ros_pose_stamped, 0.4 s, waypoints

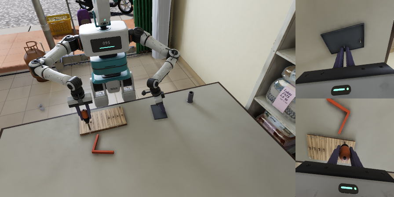R 525 -209 910, 0 0 -100, 3 -100 0, 37. L 475 315 782, 6 30 -95, -98 18 0, 10. Base. Camera 1398 -36 1761, -73 18 -66, 26 97 -2
right_pose: {position: {x: 0.5251, y: -0.2094, z: 0.9097}, orientation: {x: 1.000, y: 0.017, z: 0.000, w: 0.000}}
right_gripper: {position: 0.0375}
left_pose: {position: {x: 0.4753, y: 0.3152, z: 0.7817}, orientation: {x: -0.633, y: 0.758, z: 0.099, w: 0.120}}
left_gripper: {position: 0.0096}
base: {forward: 0.0000, left: 0.0000, turn_left: 0.000}

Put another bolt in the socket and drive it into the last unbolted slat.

right_pose: {position: {x: 0.5243, y: -0.2096, z: 0.9101}, orientation: {x: 1.000, y: 0.017, z: 0.001, w: 0.000}}
right_gripper: {position: 0.0275}
left_pose: {position: {x: 0.4754, y: 0.3152, z: 0.7789}, orientation: {x: -0.633, y: 0.758, z: 0.099, w: 0.120}}
left_gripper: {position: 0.0126}
